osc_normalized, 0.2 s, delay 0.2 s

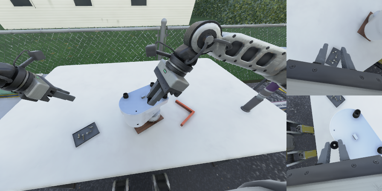R 341 -64 252, -4 49 -87, 100 7 -1, 21. L 422 257 224, 38 -33 -87, -67 -74 -1, 34. Base. Head -7 45. Camera 121 -9 495, 70 -8 -71, -12 -99 0

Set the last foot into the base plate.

[0.001, 0.039, -0.015, -0.014, -0.011, 0.011, 0.99, 0.000, 0.000, 0.000, 0.000, 0.000, 0.000, 0.38, 0.000, 0.000, 0.000, 0.000, 0.000]
